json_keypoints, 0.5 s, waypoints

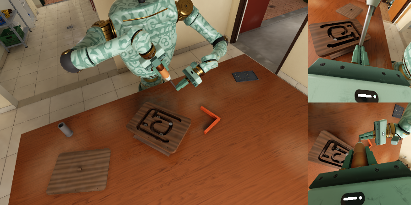R 422 -48 340, 1 42 -91, 0 91 42, 34. L 424 28 195, 0 -88 -48, -100 0 0, 2. Base. Camera 1014 -264 840, -64 16 -75, 37 92 -11
{"right": {"points": [421.2, -98.1, 448.7, 421.9, -72.5, 328.4, 422.0, -23.5, 350.9]}, "left": {"points": [424.4, 134.0, 252.4, 412.9, 28.5, 195.2, 435.1, 28.4, 195.3]}, "base": [0.0, 0.0, 0.000]}

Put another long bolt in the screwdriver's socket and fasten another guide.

{"right": {"points": [421.2, -98.0, 448.6, 421.2, -67.7, 330.3, 421.2, -27.4, 349.0]}, "left": {"points": [423.1, 134.1, 254.8, 410.5, 28.2, 198.4, 434.9, 28.1, 198.4]}}
